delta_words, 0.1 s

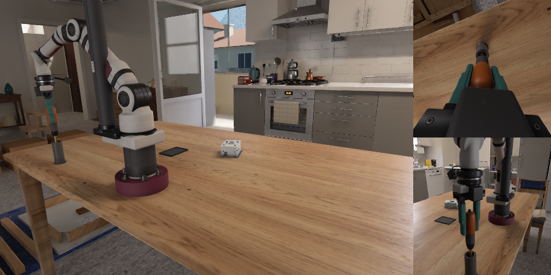R -632 186 1097, 2 100 1, -43 0 90, 34. Camera 372, -1 25 97, 100 3 0

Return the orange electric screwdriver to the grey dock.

R down 22 tipaway 0 close 9
